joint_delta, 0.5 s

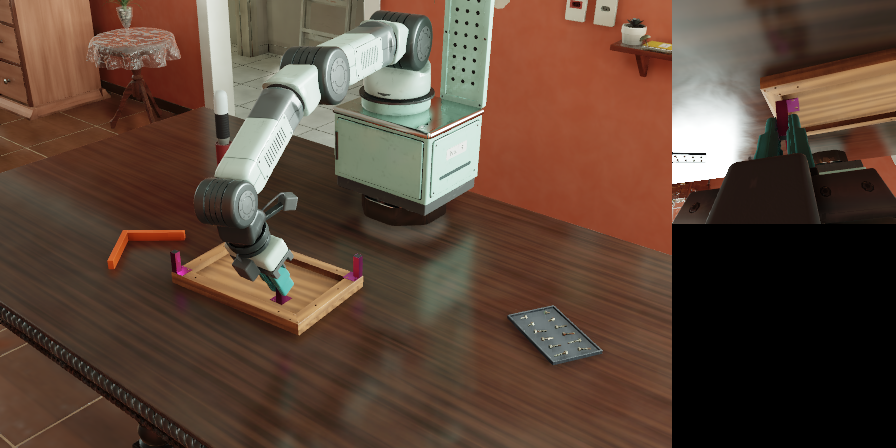R joints -13 80 7 36 0 93 13, 539 138 101, -50 -3 -87, 5 -100 0, 12. Camera 1365 983 815, -67 -58 -46, -65 76 0

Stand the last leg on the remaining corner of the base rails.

R499544494451489505477488
